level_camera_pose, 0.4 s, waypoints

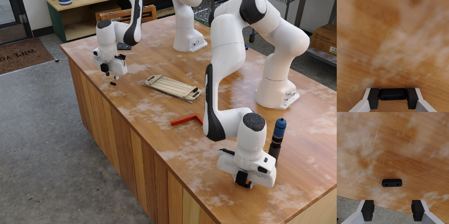R -310 860 1457, 1 100 0, 82 0 -57, 50. L 253 902 769, 1 100 0, 87 -1 -49, 36. Camera 917, -1 60 80, 100 2 0
R423715614501600500582500443050 L563726442501600500587499451036

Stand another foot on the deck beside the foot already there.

L563723443501600500587499451026
